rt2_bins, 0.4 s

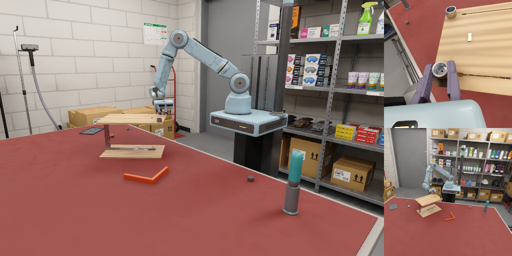R 465 -197 192, 45 79 -41, 87 -50 0, 25. Base. Camera 1217 866 450, -65 -71 -26, -74 68 1

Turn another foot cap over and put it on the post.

0 128 128 126 128 128 128 180 128 128 128
